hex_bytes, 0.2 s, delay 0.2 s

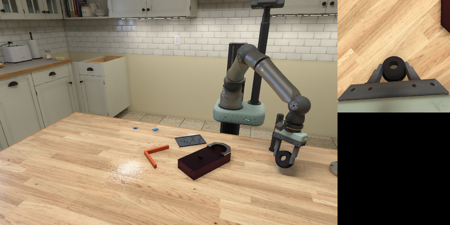R 470 534 787, -13 99 -9, -56 0 83, 59. Base. Camera 608, -1 38 92, 100 2 0

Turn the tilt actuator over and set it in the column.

87787880282C5878FB8EA800800800
